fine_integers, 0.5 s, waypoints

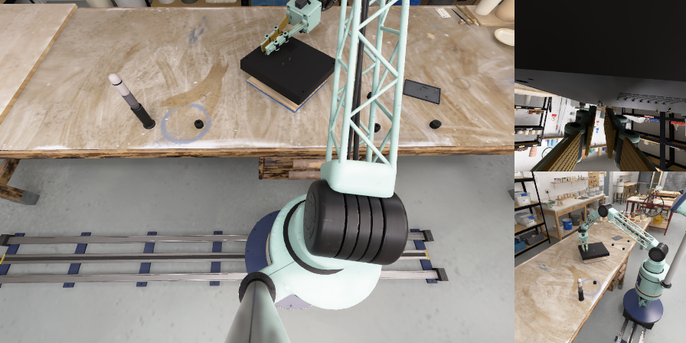R 737 -208 131, -26 93 -26, -97 -26 2, 16. Base. Head -26 65. Camera 35 183 653, 38 -19 -91, -44 -90 0
73726,-20836,13066,-16107,12590,12583,1606,0,0,0,-4542,11352

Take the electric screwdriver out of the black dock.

72669,-11282,27649,-21103,10626,10429,6445,1,-1,0,-4532,11352
